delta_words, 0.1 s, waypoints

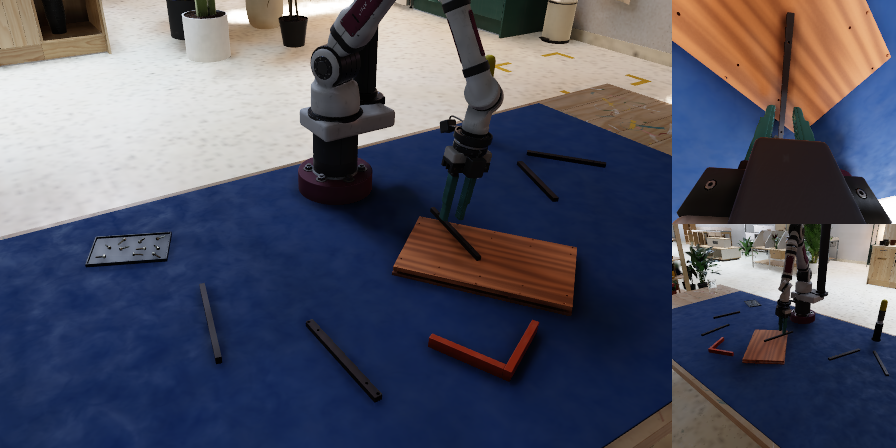R 234 597 1003, -12 99 -3, -94 -13 -31, 24. Camera 653, 0 53 85, 100 -1 0

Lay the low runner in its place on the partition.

R right 2 up 1 near 17 tipaway 2 ccw 1 tipright 7
